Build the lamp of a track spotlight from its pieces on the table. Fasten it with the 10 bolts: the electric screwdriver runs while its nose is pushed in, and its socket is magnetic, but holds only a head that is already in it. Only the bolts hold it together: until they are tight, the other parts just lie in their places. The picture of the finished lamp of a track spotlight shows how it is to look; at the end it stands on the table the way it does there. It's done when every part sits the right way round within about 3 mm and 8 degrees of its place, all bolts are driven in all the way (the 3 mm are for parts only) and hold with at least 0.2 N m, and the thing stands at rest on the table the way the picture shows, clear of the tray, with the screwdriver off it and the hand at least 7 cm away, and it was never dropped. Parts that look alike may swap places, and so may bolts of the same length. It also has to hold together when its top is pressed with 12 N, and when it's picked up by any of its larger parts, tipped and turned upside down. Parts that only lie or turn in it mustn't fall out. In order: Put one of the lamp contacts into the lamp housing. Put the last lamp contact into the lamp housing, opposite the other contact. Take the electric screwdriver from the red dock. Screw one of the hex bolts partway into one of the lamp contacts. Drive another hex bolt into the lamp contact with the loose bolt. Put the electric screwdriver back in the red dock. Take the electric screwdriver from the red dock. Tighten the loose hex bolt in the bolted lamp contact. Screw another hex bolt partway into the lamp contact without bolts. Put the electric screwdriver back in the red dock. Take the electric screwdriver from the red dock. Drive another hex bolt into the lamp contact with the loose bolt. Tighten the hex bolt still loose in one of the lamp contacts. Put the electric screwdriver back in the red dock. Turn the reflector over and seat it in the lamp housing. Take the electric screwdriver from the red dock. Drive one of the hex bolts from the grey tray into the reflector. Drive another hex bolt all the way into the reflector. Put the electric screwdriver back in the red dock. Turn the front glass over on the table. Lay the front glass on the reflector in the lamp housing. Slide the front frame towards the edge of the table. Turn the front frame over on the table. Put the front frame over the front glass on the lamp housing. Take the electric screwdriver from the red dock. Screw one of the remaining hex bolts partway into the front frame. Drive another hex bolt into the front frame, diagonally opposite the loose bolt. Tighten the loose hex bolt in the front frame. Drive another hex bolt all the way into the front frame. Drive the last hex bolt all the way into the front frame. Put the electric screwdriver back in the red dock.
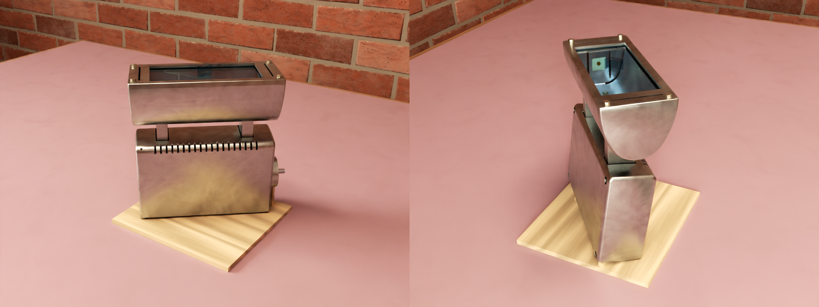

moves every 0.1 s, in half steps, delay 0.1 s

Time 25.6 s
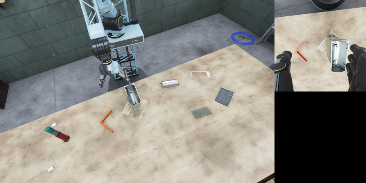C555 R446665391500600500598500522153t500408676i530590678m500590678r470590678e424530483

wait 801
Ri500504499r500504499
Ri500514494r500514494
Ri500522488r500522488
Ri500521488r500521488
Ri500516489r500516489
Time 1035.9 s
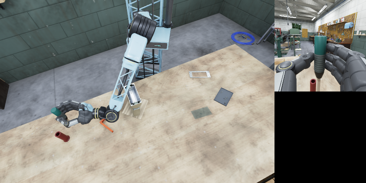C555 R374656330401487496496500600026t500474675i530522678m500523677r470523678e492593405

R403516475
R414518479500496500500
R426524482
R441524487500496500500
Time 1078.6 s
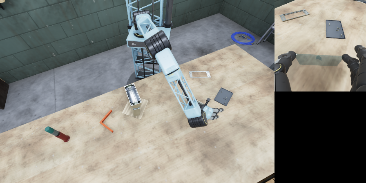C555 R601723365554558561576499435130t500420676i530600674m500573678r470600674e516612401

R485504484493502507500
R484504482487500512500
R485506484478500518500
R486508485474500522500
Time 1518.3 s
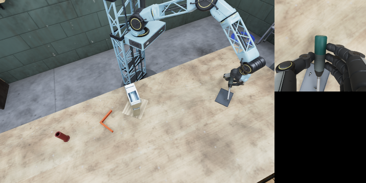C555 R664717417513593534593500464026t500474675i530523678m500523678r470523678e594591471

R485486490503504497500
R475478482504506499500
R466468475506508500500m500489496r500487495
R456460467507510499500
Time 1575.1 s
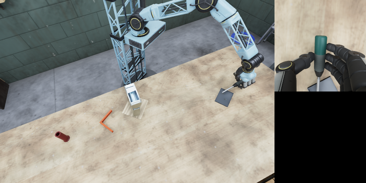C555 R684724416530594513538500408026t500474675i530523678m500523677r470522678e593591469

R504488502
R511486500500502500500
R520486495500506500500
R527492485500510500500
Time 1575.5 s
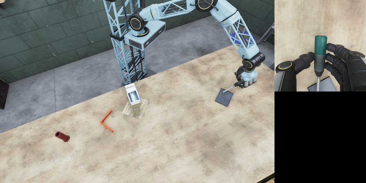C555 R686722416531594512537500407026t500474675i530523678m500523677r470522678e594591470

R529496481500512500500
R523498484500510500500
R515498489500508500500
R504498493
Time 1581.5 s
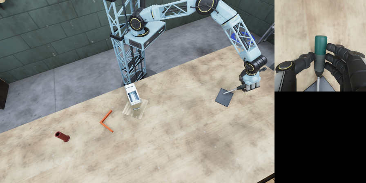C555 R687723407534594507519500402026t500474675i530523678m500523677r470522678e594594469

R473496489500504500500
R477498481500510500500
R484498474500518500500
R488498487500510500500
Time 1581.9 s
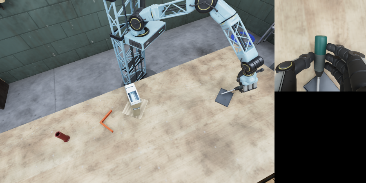C555 R683723403535594505514500401026t500474675i530523678m500523677r470522678e593591468

R488498505500494500500
R484498523500476500500
R480498538500466500500i500487496r500487496
R478498535500466500500
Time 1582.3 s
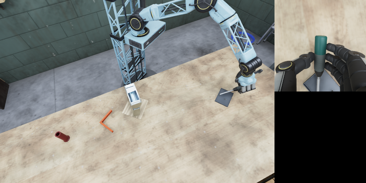C555 R680723406534594508522500402026t500474675i530523678m500523677r470522678e590588466

R474498522500470500500
R473498503500480500500
R476498492501488501500
R478498482
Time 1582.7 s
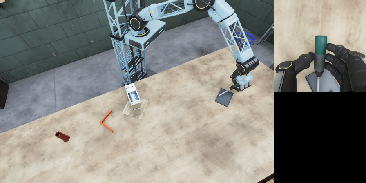C555 R675723409533594513539499408026t500474675i530523678m500523677r470523678e588586464

R481500477
R482498478501500499500
R484498480
R486498483
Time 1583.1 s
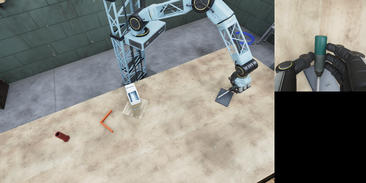C555 R670723405532594514541500409025t500474675i530523678m500523677r470523678e585586459

R490498490
R495498494
hold
hold
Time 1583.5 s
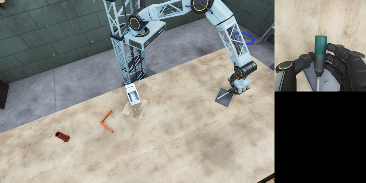C555 R668723403532594515541500409025t500474675i530523678m500523677r470523678e584586458

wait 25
Ri500486495
hold
hold
hold
hold
hold
hold
hold
hold
hold
hold
hold
hold
hold
hold
hold
hold
hold
hold
hold
hold
hold
hold
hold
R497498503500496500500
R490494512502488496500
R482490522503480494500
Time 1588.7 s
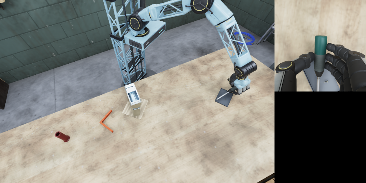C555 R668723404532593516545500411025t500474675i530523678m500523677r470523678e583585458

R481490518502482496500e488486492
R488494514502486496500
R488498508501490499500
R487498504501492499500
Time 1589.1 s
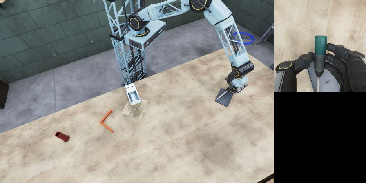C555 R664722407533592520555499416025t500474675i530523678m500523677r470523678e581583456

R490500507500490500500
R488500508501490501500
R490500507501492501500
R493502501
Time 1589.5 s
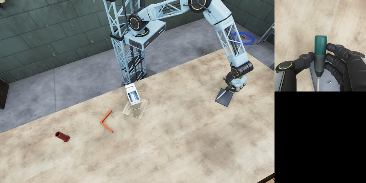C555 R663722409531592523560500420026t500474675i530523678m500523677r470523678e580582456

R494502500
hold
hold
hold
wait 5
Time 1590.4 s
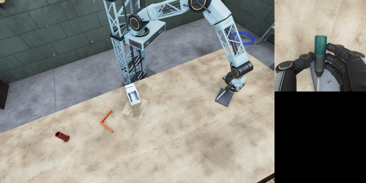C555 R663722409531592523561500420025t500474675i530523678m500523677r470523678e580582456

hold
hold
hold
hold
hold
hold
hold
hold
hold
hold
hold
Rm500489497
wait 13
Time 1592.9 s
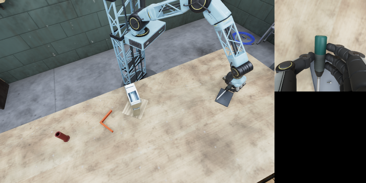C555 R663722409531592523561500420026t500474675i530523678m500523678r470523678e580582456

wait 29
R493502496
R493502496501500499500
R493502496
R492502494501502499500
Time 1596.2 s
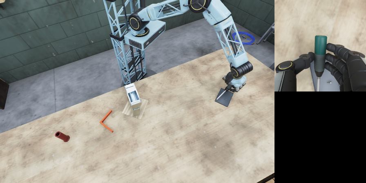C555 R662722409531592524561500421026t500474675i530523678m500523678r470523678e579583455

R492504494
Rm500488496
R493506496500500500500
R493506496499500501500
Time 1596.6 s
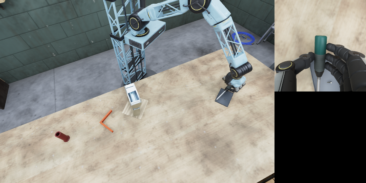C555 R662722409532592524561500421026t500474675i530523678m500523678r470523678e579583455

R496506496
R496506496499502501500
R496508496498502504500
hold
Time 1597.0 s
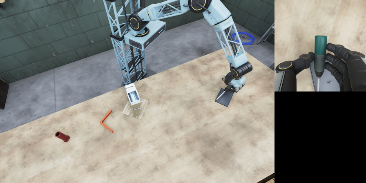C555 R662723409529593522561500420026t500474675i530523678m500523678r470523678e581583456

R496508496497500503500
R495506494
R496506496497502503500
R495508494497502503500
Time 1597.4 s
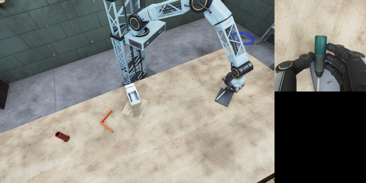C555 R662724409528594521561500421026t500474675i530523678m500523678r470523678e582584457

hold
R496504496499500501500
R497502497
R500498500500502503500
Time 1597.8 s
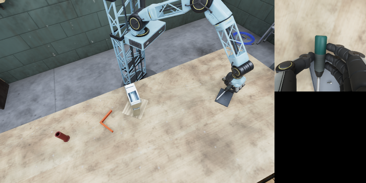C555 R663725409526595519561499421026t500474675i530523678m500523678r470523678e583585459

R500494500
R503492500
R504492502
R506490503r500486495
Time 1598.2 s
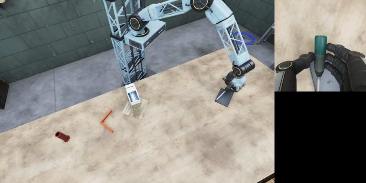C555 R663724409525595519560500420026t500474675i530523678m500523678r470523678e584584459

R507490504500500497500
R507490504
R506490503
R508488503
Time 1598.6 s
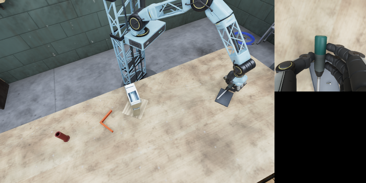C555 R665722410527594519560499420026t500474675i530523678m500523678r470523678e584583460

R507488502501500499500
R507490502
R507490502501500499500
R506490503503500497500
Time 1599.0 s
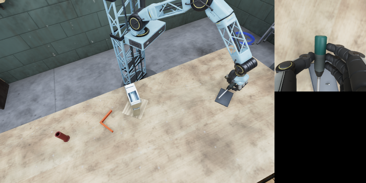C555 R667720411527594520560500420026t500474675i530523678m500523678r470523678e583583460

R504488502
R506490500501500499500
R508490503501500499500
R508492503501500499500
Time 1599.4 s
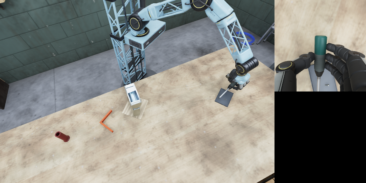C555 R668719411529593522560500420026t500474675i530523678m500523678r470523678e583583459

R507492502500500497500
R508492503
R508494503501500499500
R506494503
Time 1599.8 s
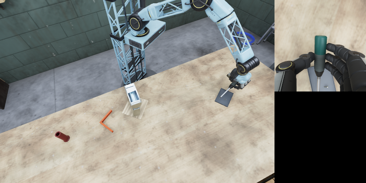C555 R670717412530593523560500420026t500474675i530523678m500523678r470523678e583583459

R501498501
hold
hold
hold
hold
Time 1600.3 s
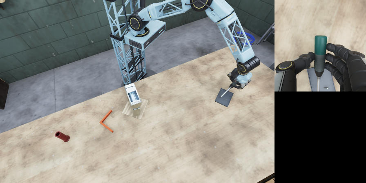C555 R671717412530593523560500420026t500474675i530523678m500523678r470523678e583583459

hold
hold
hold
hold
hold
hold
hold
hold
hold
hold
hold
hold
hold
hold
hold
hold
hold
Ri500487495
hold
hold
Ri500487496
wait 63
Rt500522491r500485494
hold
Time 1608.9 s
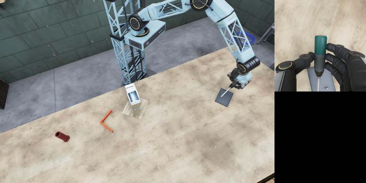C555 R671717412530593523560500420026t500474675i530523678m500523678r470523678e583583459

hold
Rr500486495
hold
hold
hold
hold
hold
hold
hold
Ri500488496
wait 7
R493494496
R486490488499502499500
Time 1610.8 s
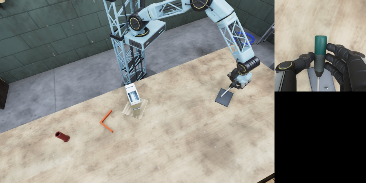C555 R670717412530593523560500420026t500474675i530523678m500523678r470522678e583583459

R474486478497506494500
R464482470499508493500
R450476461499510490500e458466476
R439472453499510487500
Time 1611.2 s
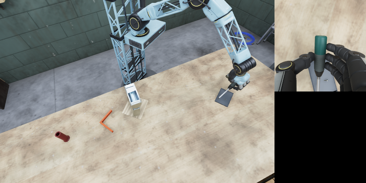C555 R663714406537591520556496417026t500474675i530523678m500523678r470522678e576576456

R428468444500512486500
R423466438500514486500
R422464436499516484500e424460462
R420464441499516484500
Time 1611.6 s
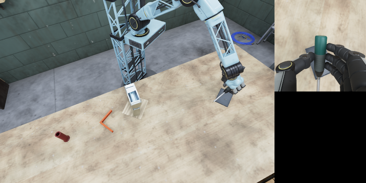C555 R647707393548586515546489412026t500474675i530523678m500523678r470522678e560568447

R418464445499516484500
R416464445499514484500
R414464449499514484500
R413464450499516484500e413470474
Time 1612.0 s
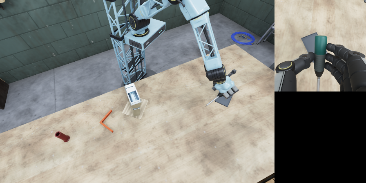C555 R630699381560580507534484407026t500474675i530523678m500523678r470522678e541560440

R411464454498516483500
R410464456498514483500
R408466457501514483500e417482487
R409464459501516483500
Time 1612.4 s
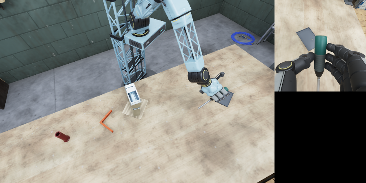C555 R610692371570572499520479404026t500474675i530523678m500523678r470522678e522555436

R409464464499516484500
R406462464498516483500
R406464467499516482500
R406466470499516482500
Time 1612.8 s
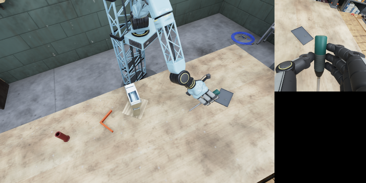C555 R590684363578562489505476403026t500474675i530523678m500523678r470522678e504551436

R406464473498516483500
R405462477498516483500
R404464480501514483500e444486511
R404464480499516482500
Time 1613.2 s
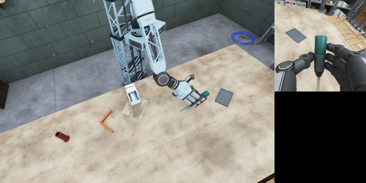C555 R570676357583552479490476403026t500474675i530523678m500523678r470522678e490548438

R407464483499516482500
R404464485498516483500
R404464488498516483500
R404464491499516482500
